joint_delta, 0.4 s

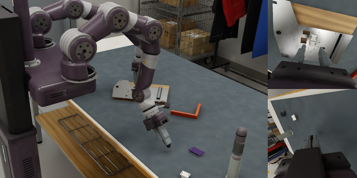R joints 6 57 43 91 62 -45 105, 353 -357 51, 13 -64 -76, -16 74 -65, 8. L joints -7 74 21 40 1 45 -130, 580 122 74, -1 -1 -100, 70 -72 0, 46. Torso joints 808. Base. Camera -415 -1152 845, 53 72 -45, 81 -59 2

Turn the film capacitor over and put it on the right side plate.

R484503495453631526661497
